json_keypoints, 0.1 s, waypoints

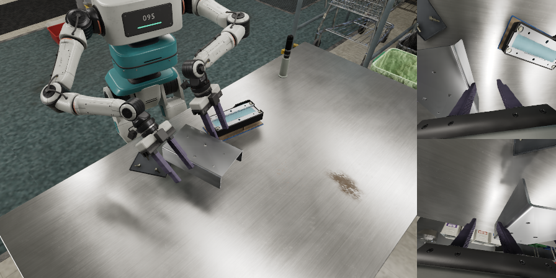R 684 -148 911, 67 31 -67, -43 90 -2, 60. L 582 59 911, 35 21 -91, -46 89 3, 60. Base. Camera 1313 -441 1745, -61 37 -70, 52 86 1
{"right": {"points": [603.6, -184.2, 991.6, 701.7, -183.8, 911.5, 666.9, -111.3, 909.7]}, "left": {"points": [539.8, 33.5, 1019.9, 563.7, 95.0, 911.9, 600.4, 23.6, 909.2]}, "base": [0.0, 0.0, 0.000]}

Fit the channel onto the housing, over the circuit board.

{"right": {"points": [599.8, -164.8, 993.7, 698.6, -162.9, 913.8, 661.6, -87.6, 913.8]}, "left": {"points": [540.2, 32.6, 1024.1, 564.7, 92.6, 914.7, 603.0, 18.0, 914.6]}, "base": [-1.4, 0.0, 0.019]}
